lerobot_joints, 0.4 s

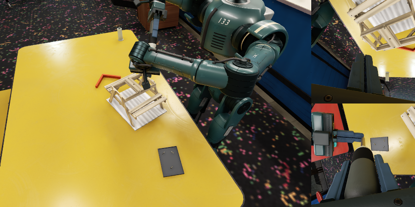R joints 99 53 -71 133 93 -64 96, 375 -54 473, 37 61 -70, -3 -74 -67, 36. L joints 103 35 -101 91 134 -73 108, 439 53 366, -29 -50 -82, 86 -51 0, 1. Torso joints 478. Base. Camera 667 712 885, -26 -66 -70, -93 37 0
{"right_j1.pos": 99.0, "right_j2.pos": 53.0, "right_j3.pos": -70.6, "right_j4.pos": 132.5, "right_j5.pos": 93.5, "right_j6.pos": -63.8, "right_j7.pos": 95.8, "right_grip.pos": 32, "left_j1.pos": 102.9, "left_j2.pos": 35.0, "left_j3.pos": -100.6, "left_j4.pos": 91.0, "left_j5.pos": 134.0, "left_j6.pos": -73.4, "left_j7.pos": 108.2, "left_grip.pos": 1, "t1.pos": 478.3, "forward.pos": 0.0, "left.pos": 0.0, "turn_left.pos": 0.0}

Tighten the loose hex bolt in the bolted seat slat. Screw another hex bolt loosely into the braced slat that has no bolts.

{"right_j1.pos": 99.2, "right_j2.pos": 52.9, "right_j3.pos": -70.6, "right_j4.pos": 132.5, "right_j5.pos": 93.6, "right_j6.pos": -64.0, "right_j7.pos": 95.8, "right_grip.pos": 0, "left_j1.pos": 102.8, "left_j2.pos": 35.2, "left_j3.pos": -100.7, "left_j4.pos": 91.3, "left_j5.pos": 133.9, "left_j6.pos": -73.2, "left_j7.pos": 108.2, "left_grip.pos": 14, "t1.pos": 478.4, "forward.pos": 0.0, "left.pos": -0.1, "turn_left.pos": 0.0}
